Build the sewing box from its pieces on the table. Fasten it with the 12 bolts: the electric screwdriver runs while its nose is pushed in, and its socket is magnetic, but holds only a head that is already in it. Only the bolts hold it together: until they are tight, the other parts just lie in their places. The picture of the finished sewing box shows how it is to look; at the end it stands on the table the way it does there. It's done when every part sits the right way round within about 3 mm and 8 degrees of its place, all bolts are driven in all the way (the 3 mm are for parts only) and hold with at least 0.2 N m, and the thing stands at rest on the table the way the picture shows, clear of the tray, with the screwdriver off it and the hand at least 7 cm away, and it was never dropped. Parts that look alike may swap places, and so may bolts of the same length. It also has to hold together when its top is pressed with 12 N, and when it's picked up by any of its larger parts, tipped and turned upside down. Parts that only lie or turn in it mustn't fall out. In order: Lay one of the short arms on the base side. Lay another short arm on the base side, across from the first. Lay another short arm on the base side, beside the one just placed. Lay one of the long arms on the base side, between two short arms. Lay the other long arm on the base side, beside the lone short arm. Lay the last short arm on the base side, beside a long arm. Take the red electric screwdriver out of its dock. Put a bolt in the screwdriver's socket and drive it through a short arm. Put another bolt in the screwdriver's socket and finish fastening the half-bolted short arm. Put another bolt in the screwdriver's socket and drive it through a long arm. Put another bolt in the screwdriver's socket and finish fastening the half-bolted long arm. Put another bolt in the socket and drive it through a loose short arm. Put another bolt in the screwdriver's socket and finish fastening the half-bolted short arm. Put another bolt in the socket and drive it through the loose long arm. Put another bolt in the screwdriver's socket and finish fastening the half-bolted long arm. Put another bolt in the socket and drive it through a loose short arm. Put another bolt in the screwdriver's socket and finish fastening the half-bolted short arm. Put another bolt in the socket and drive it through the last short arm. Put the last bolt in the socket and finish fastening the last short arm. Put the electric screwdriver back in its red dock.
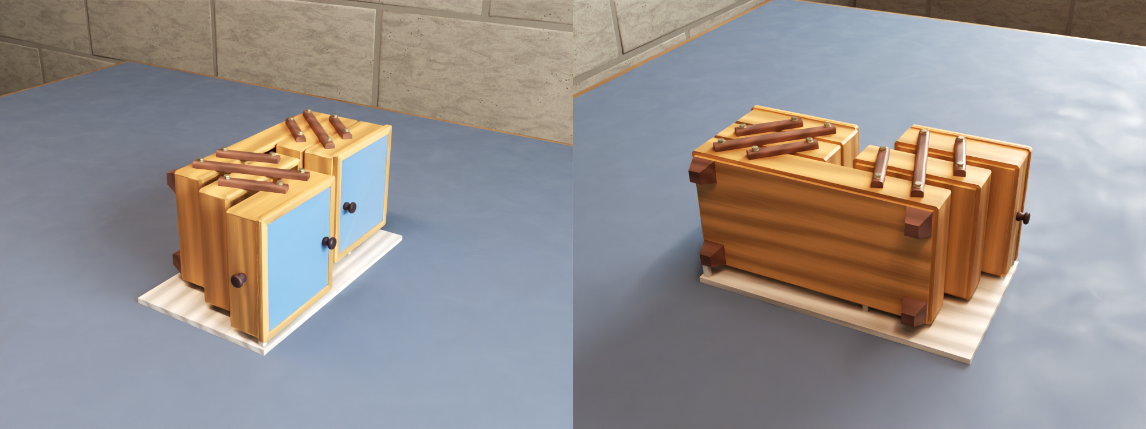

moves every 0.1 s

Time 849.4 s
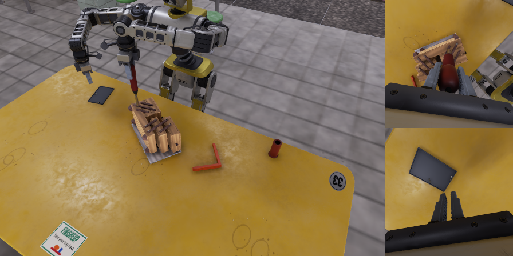C547 R365715537501600499553499415010e360662611 L435669485498600500514501599034e507627481

R512460486500479501500e496492482
R508474492500486501500 Le501501502
R503487498
hold
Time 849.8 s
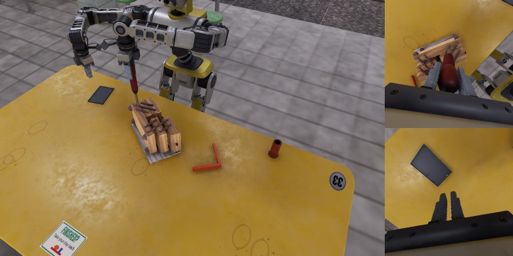C547 R367705534500600500567500425010e358659606 L436669485498600500514501599034e507627481

R500501500501500500500
hold
R500500500500500500500
hold
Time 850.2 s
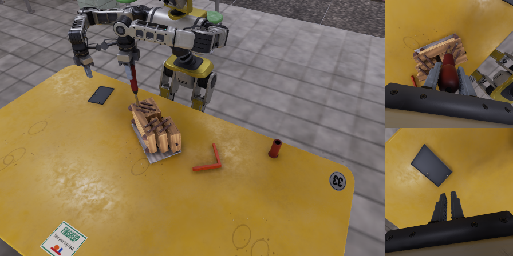C547 R367705534500600500567500425010e358659605 L435669485498600500514501599034e507627481

hold
hold
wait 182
R500501500
R498505503500501500500 L499500500
